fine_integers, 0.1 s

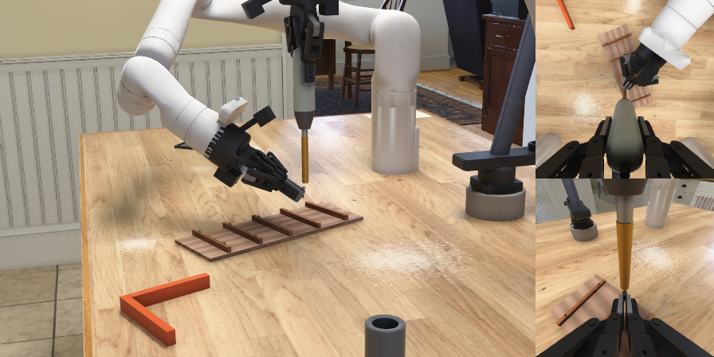R 365 -22 73, -73 42 -54, 50 87 0, 2. L 340 -9 272, 0 0 -100, 4 -100 0, 36. Camera 678 1230 450, -21 -94 -27, -97 22 -3
36485,-2250,7277,-5553,-20823,-3059,200,33961,-860,27214,31389,625,15,3563

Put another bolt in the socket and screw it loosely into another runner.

36485,-2249,7281,-5551,-20824,-3065,123,33666,-571,27314,31384,626,30,2583
